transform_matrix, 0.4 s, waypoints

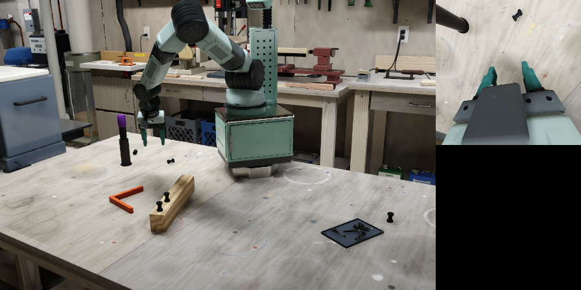R -46 -379 142, -29 5 -96, 16 99 0, 56. Camera 1541 -449 627, -93 19 -31, 21 98 -3
matrix: -0.943 0.159 -0.291 -0.046 0.152 0.987 0.049 -0.379 0.295 0.002 -0.955 0.142; gripper: 0.056

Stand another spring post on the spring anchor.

matrix: -0.757 0.547 -0.357 -0.096 0.495 0.837 0.232 -0.367 0.425 -0.001 -0.905 0.126
